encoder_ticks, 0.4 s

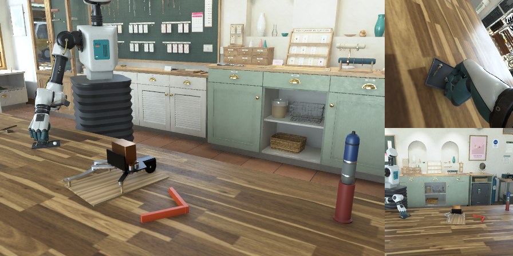R joints 10 19 101 5 -75 21, 482 -363 -1, -6 -2 -100, 95 -31 -5, 0, tips 18 39 105, 19 55 106, 6 45 65, -10 41 58, -21 41 52. Torso joints 308. Base. Camera 2058 -406 474, -86 42 -27, 44 90 0
2160,2261,3193,2108,1199,2284,0,18,39,105,19,55,106,6,45,65,-10,41,58,-21,41,52,308,0,0,2048

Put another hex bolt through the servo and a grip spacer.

2161,2264,3201,2112,1189,2285,0,18,40,104,19,54,106,6,45,65,-10,42,57,-21,41,52,308,0,0,2048
